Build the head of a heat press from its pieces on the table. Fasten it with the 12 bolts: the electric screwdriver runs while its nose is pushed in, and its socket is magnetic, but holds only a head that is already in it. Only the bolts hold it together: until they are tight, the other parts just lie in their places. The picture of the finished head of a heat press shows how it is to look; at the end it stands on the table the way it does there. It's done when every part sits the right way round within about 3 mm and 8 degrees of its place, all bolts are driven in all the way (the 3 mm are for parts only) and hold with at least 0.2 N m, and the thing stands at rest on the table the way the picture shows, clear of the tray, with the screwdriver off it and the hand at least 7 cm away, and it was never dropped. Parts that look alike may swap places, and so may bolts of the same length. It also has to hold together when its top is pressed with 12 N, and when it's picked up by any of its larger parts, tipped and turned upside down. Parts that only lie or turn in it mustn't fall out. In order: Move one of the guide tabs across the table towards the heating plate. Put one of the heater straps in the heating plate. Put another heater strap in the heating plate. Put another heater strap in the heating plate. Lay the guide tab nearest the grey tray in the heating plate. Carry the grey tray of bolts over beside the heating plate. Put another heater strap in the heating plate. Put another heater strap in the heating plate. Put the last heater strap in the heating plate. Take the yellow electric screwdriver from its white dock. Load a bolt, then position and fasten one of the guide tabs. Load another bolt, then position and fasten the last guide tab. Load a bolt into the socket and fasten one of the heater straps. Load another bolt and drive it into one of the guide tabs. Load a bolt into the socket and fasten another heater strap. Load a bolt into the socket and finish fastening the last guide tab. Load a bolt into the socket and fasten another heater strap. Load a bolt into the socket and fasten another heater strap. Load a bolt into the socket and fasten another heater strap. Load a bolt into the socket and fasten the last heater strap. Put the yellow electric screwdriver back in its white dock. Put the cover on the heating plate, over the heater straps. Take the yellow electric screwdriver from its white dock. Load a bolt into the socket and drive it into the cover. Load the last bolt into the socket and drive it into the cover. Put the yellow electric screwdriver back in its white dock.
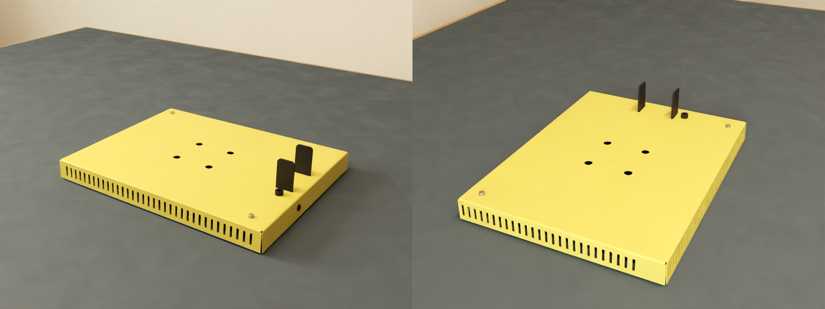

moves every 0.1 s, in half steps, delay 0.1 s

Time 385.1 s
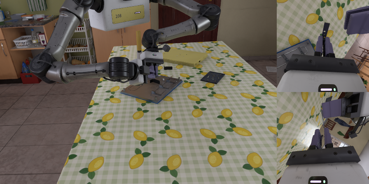C527 R513591471565544562495421561012e406575467 L516600485503580440413473460007e588548543

R475514464457488521500 L473522540516490508500
R472522457446482528500 L461530553520486510500e477532495
R467526450440478534500 L450536568526484511500
R464526448439474535500 L444538581530482511500
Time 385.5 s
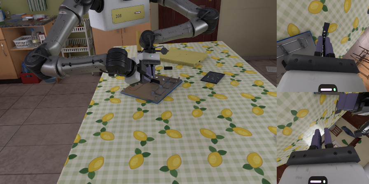C527 R507593463552569550499442581012e405568462 L511605494503586449417474451007e586553543

R464524448441472539500 L443542587533478511500e461556500
R463522449445472541500 L444542588532478510500
R468518453451474538500 L448542586533478508500
R474514461461476533500 L448542586533478508500e459560513
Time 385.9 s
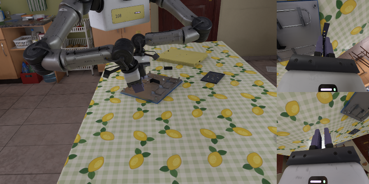C527 R500598453526593526493475597012e410561456 L501612509502595467426479436007e578564544

R482512472473482526500 L451542580531478507500
R488508481483490516500 L457542575527482505500
R495504490492496509500 L465542561522486502500
L473544544518488501500e475534518
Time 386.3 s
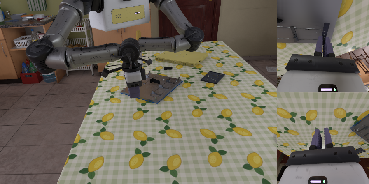C527 R495601445502600502481498598012e413559454 L489622528500600491439493421007e569577547

L484540526511492502500
L493536512
L500526504
L499516502
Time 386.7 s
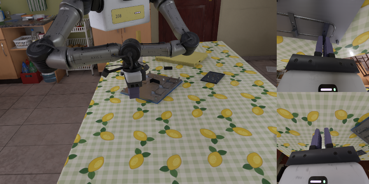C527 R494601444500600501480499598012e414558454 L485631534499600500444500417007e566583551

L500508500500500500500
hold
hold
hold
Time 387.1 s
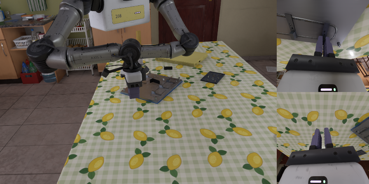C527 R494601444500600501480499598012e414558454 L485633535499600500444500417007e565584552

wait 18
L498502499
L498506499
L498508499
L498508499
L500506500
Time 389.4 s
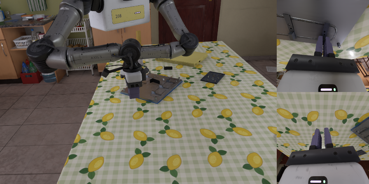C527 R494601444500600501480499598012e414558454 L485634534499600500444500417007e565584552

L500504500
L500504500
hold
hold
hold
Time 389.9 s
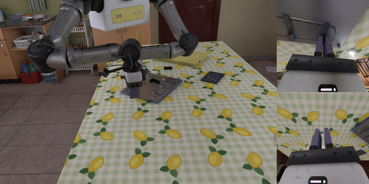C527 R494601444500600501480499598012e414558454 L485635534499600500444500417007e565584552

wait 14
L500502500500500500514
L500502500500500500511
L498500499
hold
hold
hold
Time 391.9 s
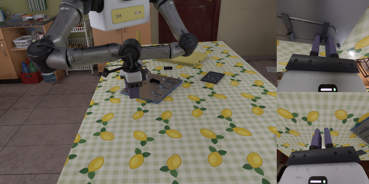C527 R494601444500600501480499598012e414558454 L485635534499600500444500417020e565584552

hold
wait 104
R506498501500496500500 L500496500
R513494501500492500538 L500488500
R529486501500484500500 L502476501
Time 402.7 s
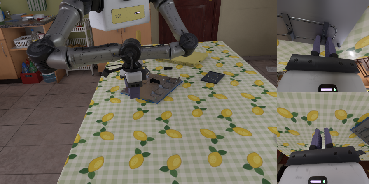C527 R495601444500600501479499598012e414558454 L485634534499600500444500417018e565584552

R542480504500476500500 L503466499
R557470511500466500500 L510464499e513482489
R565464520500458500500 L521468501500498500500
R567462531498454499500 L538476502500496500500
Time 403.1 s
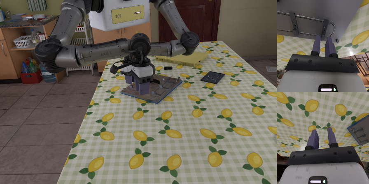C527 R503597445500600501463499593028e422558452 L485628534499600500444499417018e566582550

R566462542500452500500 L555480505500496500500
R558462554500450500500 L575480508500494500500
R553462563500450500500e559476491 L590478510500494500500e581466540
R546462575500452500500e554462488 L599476511501492498500
